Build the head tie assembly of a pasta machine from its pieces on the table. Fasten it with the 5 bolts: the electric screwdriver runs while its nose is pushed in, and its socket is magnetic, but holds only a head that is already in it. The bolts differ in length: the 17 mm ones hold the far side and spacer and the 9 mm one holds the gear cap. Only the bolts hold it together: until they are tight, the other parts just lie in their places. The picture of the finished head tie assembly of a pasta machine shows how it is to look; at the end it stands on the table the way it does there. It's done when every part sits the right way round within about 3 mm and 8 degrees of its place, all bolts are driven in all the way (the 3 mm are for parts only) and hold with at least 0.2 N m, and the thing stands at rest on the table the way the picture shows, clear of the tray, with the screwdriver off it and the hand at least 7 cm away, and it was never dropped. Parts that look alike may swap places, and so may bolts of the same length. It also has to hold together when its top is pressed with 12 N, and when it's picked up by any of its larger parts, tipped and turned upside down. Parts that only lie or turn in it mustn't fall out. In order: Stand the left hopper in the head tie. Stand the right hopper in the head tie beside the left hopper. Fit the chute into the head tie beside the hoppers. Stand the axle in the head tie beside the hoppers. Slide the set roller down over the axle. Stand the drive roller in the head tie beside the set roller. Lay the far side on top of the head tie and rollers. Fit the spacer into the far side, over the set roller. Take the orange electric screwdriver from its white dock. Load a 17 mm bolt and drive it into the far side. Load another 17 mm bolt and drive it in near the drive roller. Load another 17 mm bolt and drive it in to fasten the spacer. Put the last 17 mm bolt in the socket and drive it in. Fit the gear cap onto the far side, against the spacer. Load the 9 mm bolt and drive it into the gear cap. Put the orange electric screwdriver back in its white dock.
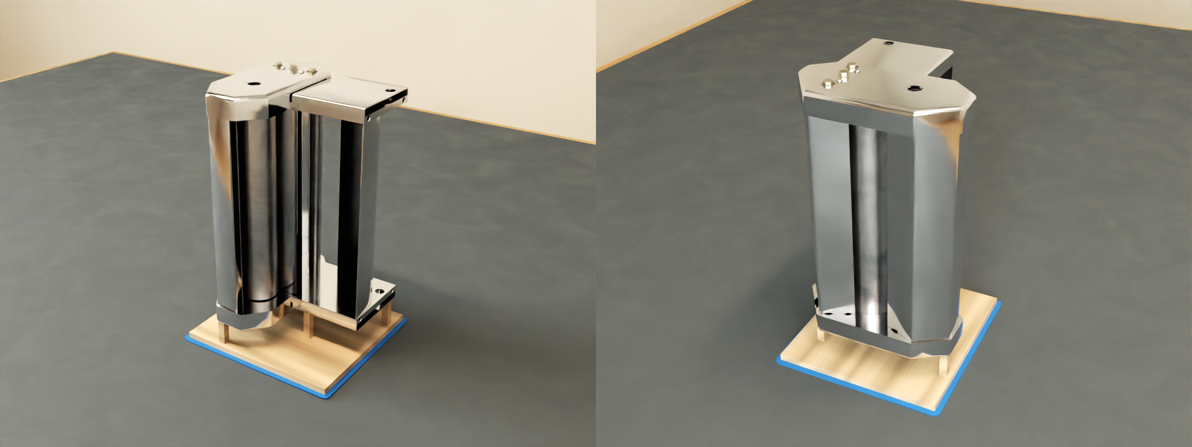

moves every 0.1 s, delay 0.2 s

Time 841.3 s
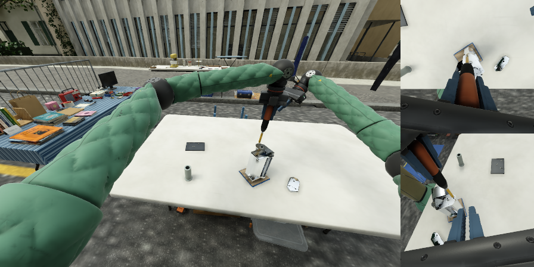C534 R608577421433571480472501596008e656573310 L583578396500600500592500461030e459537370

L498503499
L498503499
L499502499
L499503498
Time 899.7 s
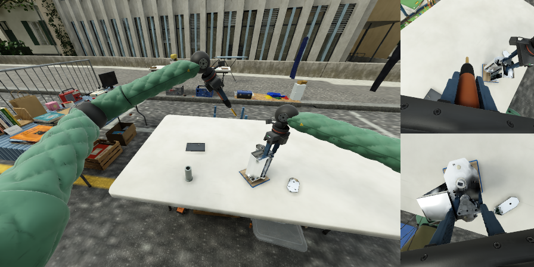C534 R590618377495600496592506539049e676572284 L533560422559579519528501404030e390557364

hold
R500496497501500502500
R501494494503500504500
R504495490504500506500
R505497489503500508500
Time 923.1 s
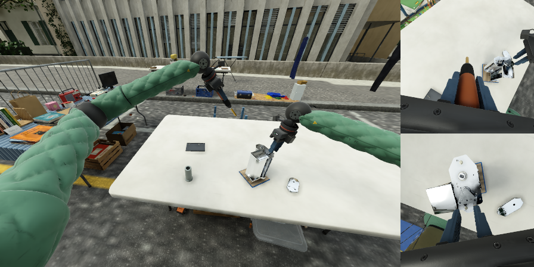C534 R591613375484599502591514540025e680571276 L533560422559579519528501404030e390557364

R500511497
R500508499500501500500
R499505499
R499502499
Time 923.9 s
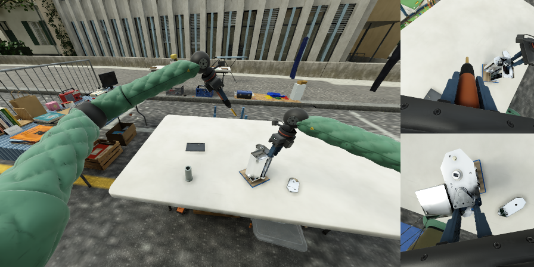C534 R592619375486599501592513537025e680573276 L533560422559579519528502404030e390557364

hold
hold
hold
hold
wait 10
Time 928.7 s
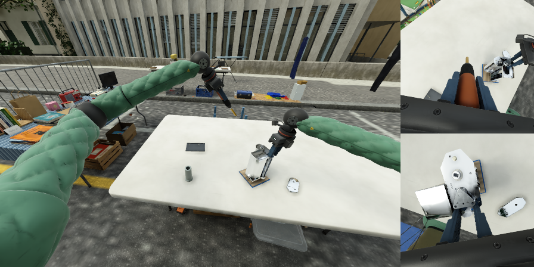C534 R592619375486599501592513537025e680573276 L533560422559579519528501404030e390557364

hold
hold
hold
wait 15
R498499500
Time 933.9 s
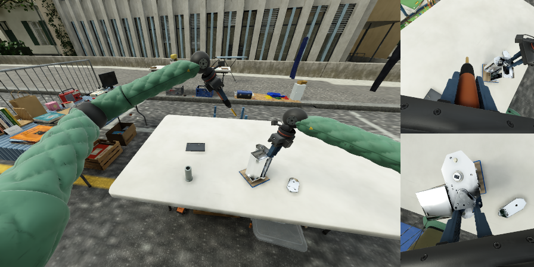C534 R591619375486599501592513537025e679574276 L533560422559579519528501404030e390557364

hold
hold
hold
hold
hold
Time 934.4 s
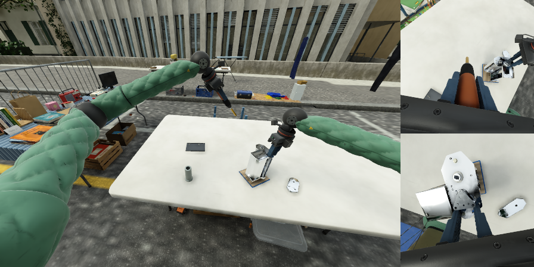C534 R591619375486599501592513537025e679574277 L533560422559579519528501404030e390557364

hold
hold
hold
hold
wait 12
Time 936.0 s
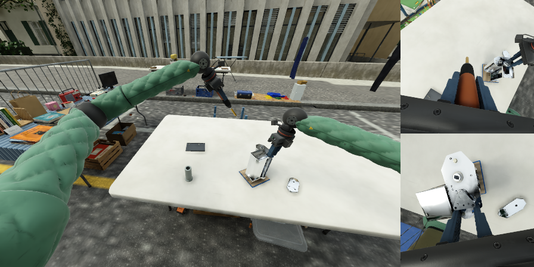C534 R591619375486599501592513537025e679574277 L533560422559579519528501404030e390557364

hold
hold
hold
hold
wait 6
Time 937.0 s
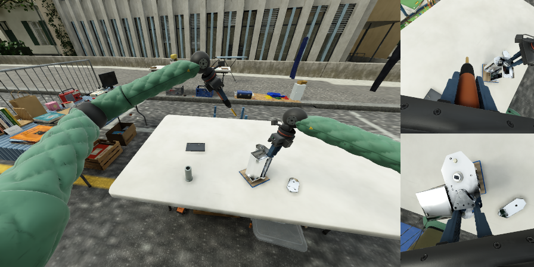C534 R591619375486599501592513537025e679574277 L533560422559579519528501404030e390557364

hold
hold
hold
hold
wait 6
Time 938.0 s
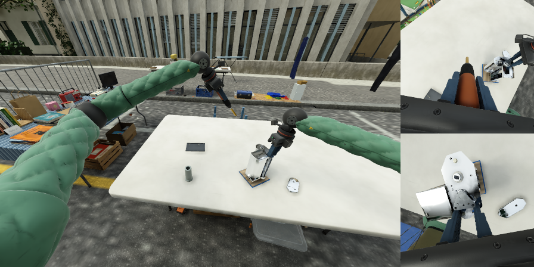C534 R591619375486599501592513537025e679574277 L533560422559579519528501404030e390557364

hold
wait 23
R499498498
R500498497
R500496497
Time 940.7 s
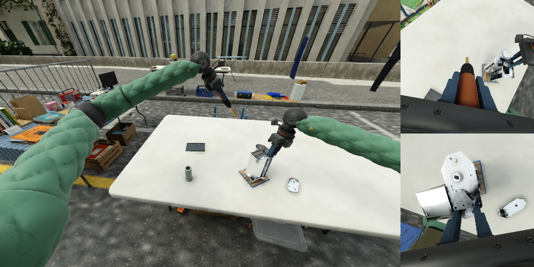C534 R591619375486599501592513537025e679574277 L533560422559579519528501404030e390557364

R500492498
R499487500
R498483501
R498485500e497495509
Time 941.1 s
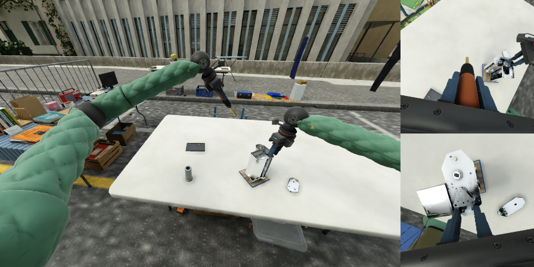C534 R592617375486599501592513537025e680573276 L533560422559579519528502404030e390557364

R498492499
hold
hold
hold
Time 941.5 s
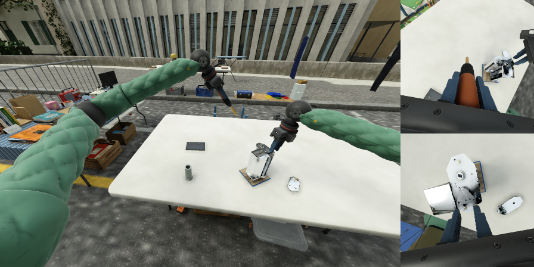C534 R591611375486599501592513537025e680569277 L533558422559579519528501404030e391556365

hold
hold
hold
hold
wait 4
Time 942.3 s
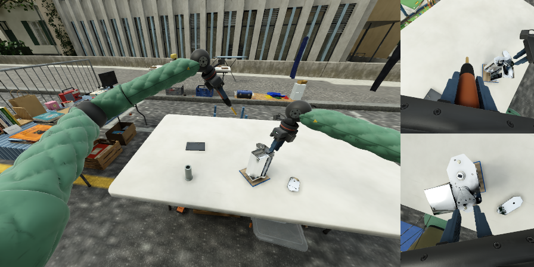C534 R591611375486599501592513537025e680569277 L533558422559579519528501404030e391556365

hold
hold
hold
hold
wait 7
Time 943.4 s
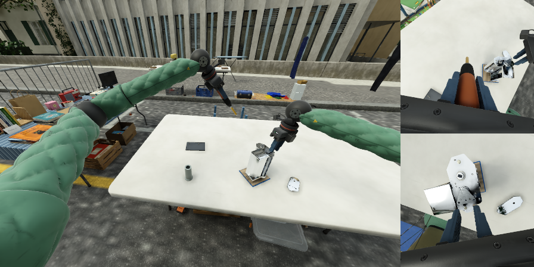C534 R591611375486599501592513537025e680569277 L533558422559579519528501404030e391556365

hold
hold
hold
hold
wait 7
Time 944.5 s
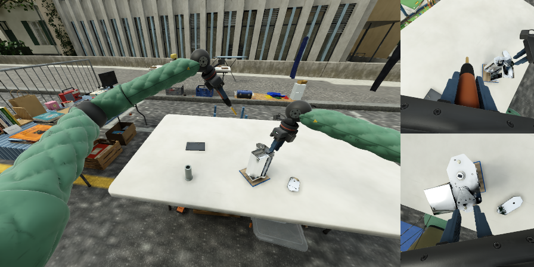C534 R591611375486599501592513537025e680569277 L533558422559579519528501404030e391556365

hold
hold
hold
hold
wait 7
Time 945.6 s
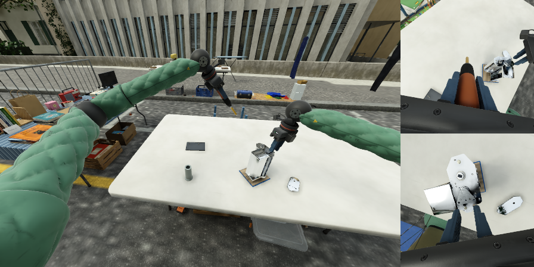C534 R591611375486599501592513537025e680569277 L533558422559579519528501404030e391556365

hold
hold
hold
hold
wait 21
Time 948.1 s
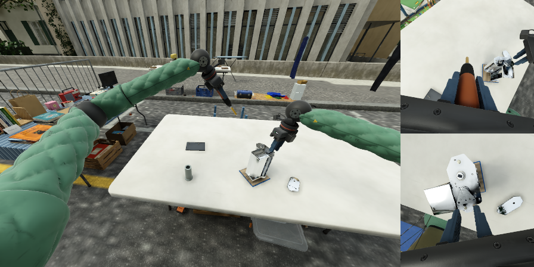C534 R591611375486599501592513537025e680569277 L533558422559579519528501404030e391556365

hold
hold
hold
hold
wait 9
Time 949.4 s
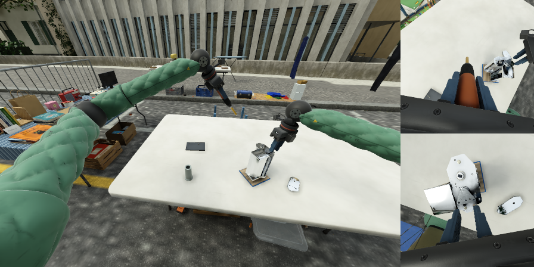C534 R591611375486599501592513537025e680569277 L533558422559579519528501404030e391556365

hold
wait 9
R499498500503501497496 L502498495498497500500
R499497501508503492500 L510498490494493502500
R498497502514506487490 L521498482490488504500
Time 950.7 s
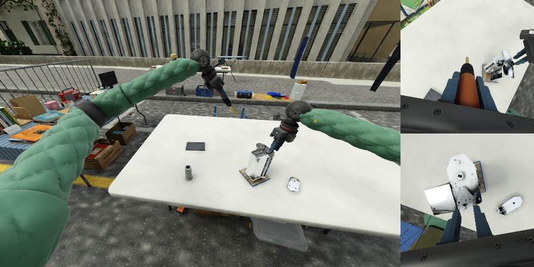C534 R591611375486599501592513537025e680569277 L533558422559579519528501404030e391556365

R498496503520508482500 L532498476486483506500
R498496503523509481494 L538499473485479507500
R497495503525509481500 L540498473485477507500
R496494503525508481493 L539497473486477507500
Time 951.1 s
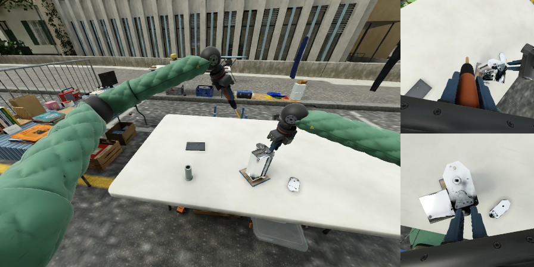C534 R591611376506598521595488530015e680567277 L542559415550585516545490411030e400550368

R495493502526508481500 L538495473487476508500
R494494502525507483500e490508517 L538496471487475509500
R495496501521505486500 L538496469489475509500
R497498500516504490500 L537498471491475509500
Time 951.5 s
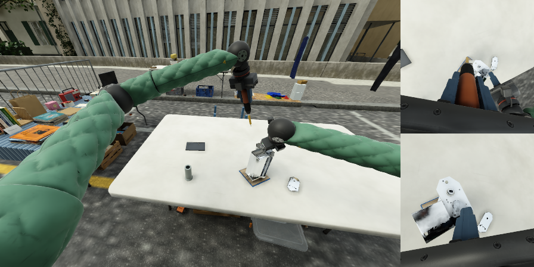C534 R590609378536577552589454506000e677569282 L560559404534593512575480437030e421541371

R496501499512503493500 L538497472492474509500
R497502500507502495500 L539497472492474509500
R498505500 L538497474494476509500
R499505499501500499500 L532500478496479508500
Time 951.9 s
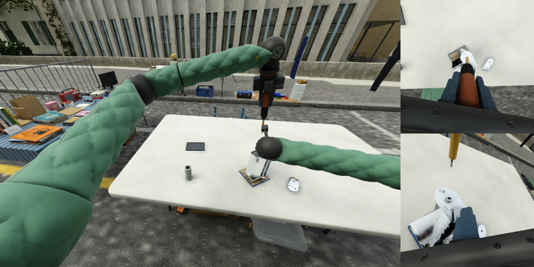C534 R589609379551554567580441487000e673573287 L577559392516598506595486474030e445532371

R498504499 L525502481497483507500
R498502499 L514506488498489504500
L504510494499494502500
L499510498
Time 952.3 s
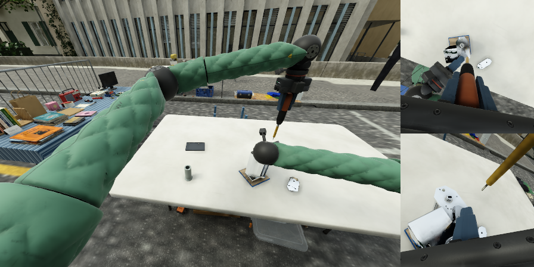C534 R588612379552552568578440485000e672575288 L592560382502600502600498507030e465527367

L498507499
L498505499500500500500
L499502498
L499500498
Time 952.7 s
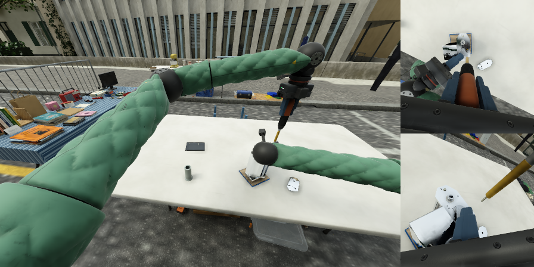C534 R588612379552552568578440485000e672575288 L593565381500600501599500512030e468529367

hold
hold
hold
hold
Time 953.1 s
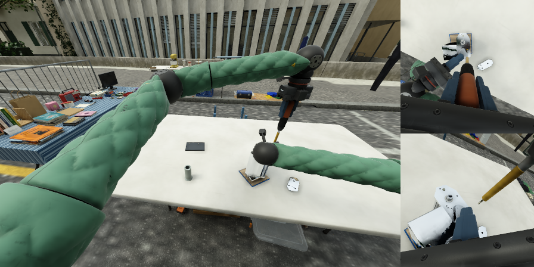C534 R588612379552552568578440485000e672575288 L593567381500600501599500512030e468530367

hold
hold
hold
hold
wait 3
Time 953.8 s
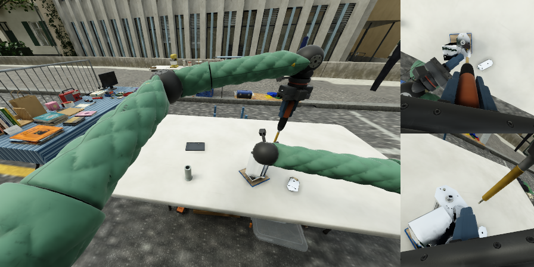C534 R588612379552552568578440485000e672575288 L593567381500600501599500512030e468529367

hold
hold
hold
hold
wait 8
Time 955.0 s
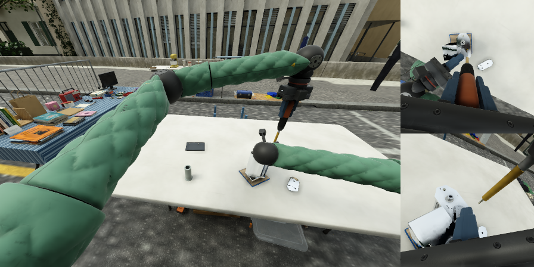C534 R588612379552552568578440485000e672575288 L593567381500600501599500512030e468529367

hold
hold
hold
hold
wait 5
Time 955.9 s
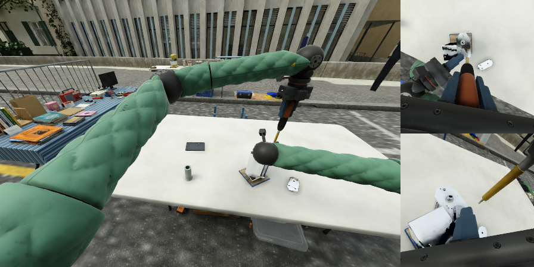C534 R588612379552552568578440485000e672575288 L593567381500600501599500512030e468529367

hold
hold
hold
hold
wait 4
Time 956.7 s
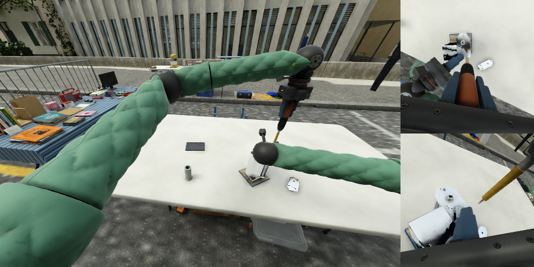C534 R588612379552552568578440485000e672575288 L593567381500600501599500512030e468529367

hold
hold
hold
hold
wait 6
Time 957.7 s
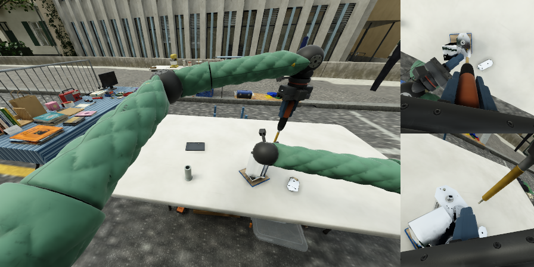C534 R588612379552552568578440485000e672575288 L593567381500600501599500512030e468529367

hold
hold
hold
hold
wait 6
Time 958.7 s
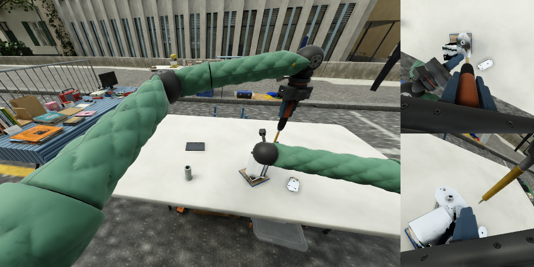C534 R588612379552552568578440485000e672575288 L593567381500600501599500512030e468529367

hold
hold
hold
hold
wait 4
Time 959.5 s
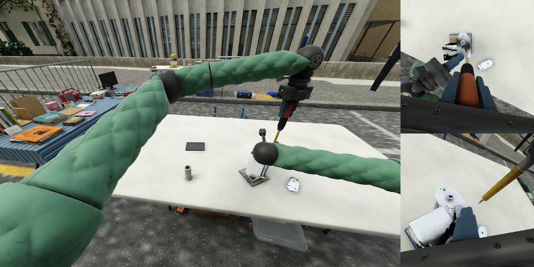C534 R588612379552552568578440485000e672575288 L593567381500600501599500512030e468529367

hold
hold
hold
hold
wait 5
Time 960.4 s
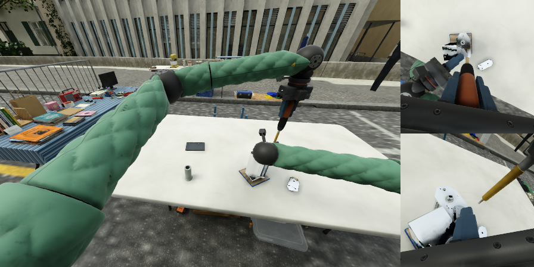C534 R588612379552552568578440485000e672575288 L593567381500600501599500512030e468529367

hold
hold
hold
hold
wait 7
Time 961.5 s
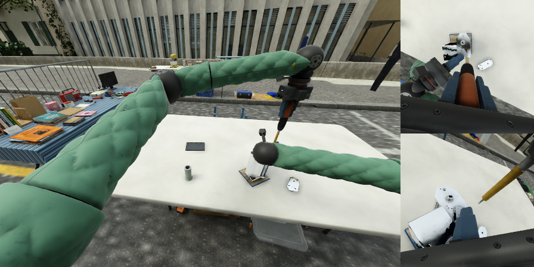C534 R588612379552552568578440485000e672575288 L593567381500600501599500512030e468529367

hold
hold
hold
hold
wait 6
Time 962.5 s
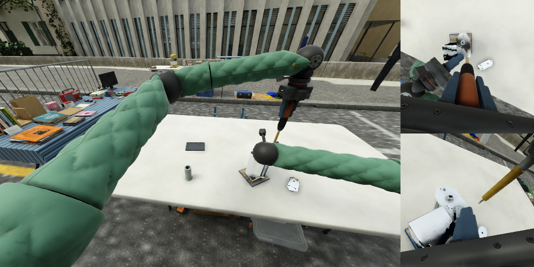C534 R588612379552552568578440485000e672575288 L593567381500600501599500512030e468529367

hold
hold
hold
hold
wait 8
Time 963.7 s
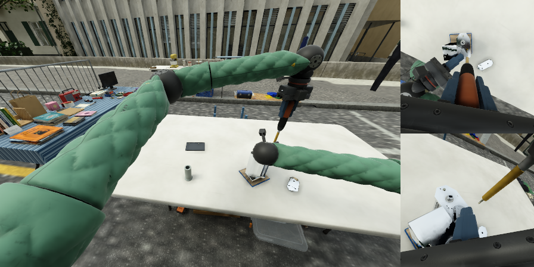C534 R588612379552552568578440485000e672575288 L593567381500600501599500512030e468529367

hold
hold
hold
hold
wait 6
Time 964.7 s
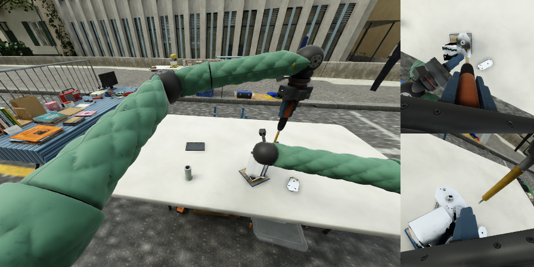C534 R588612379552552568578440485000e672575288 L593567381500600501599500512030e468529367

hold
hold
hold
hold
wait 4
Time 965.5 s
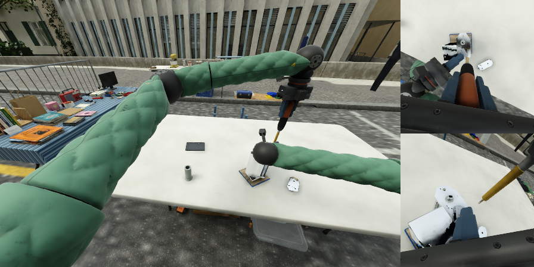C534 R588612379552552568578440485000e672575288 L593567381500600501599500512030e468529367

hold
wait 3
R499499500
R500500500
hold
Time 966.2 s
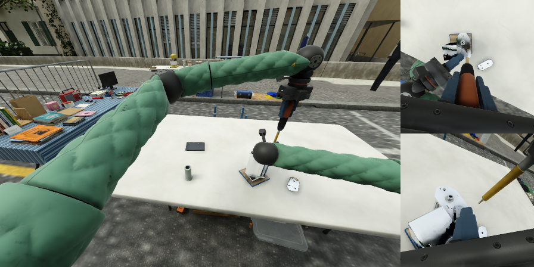C534 R588612379552552568578440485000e672575288 L593567381500600501599500512030e468529367

R499499499
hold
hold
hold
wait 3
